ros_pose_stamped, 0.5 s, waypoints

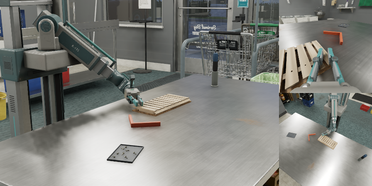R 555 105 41, 81 -56 -18, -56 -83 5, 14. Base. Camera 1687 -1411 578, -58 78 -25, 81 59 -1
pose: {position: {x: 0.5551, y: 0.1054, z: 0.0414}, orientation: {x: 0.738, y: -0.210, z: 0.607, w: 0.206}}
gripper: {position: 0.0143}
base: {forward: 0.0000, left: 0.0000, turn_left: 0.000}

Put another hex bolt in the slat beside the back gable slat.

pose: {position: {x: 0.5919, y: 0.0541, z: 0.0803}, orientation: {x: 0.737, y: -0.347, z: 0.571, w: 0.098}}
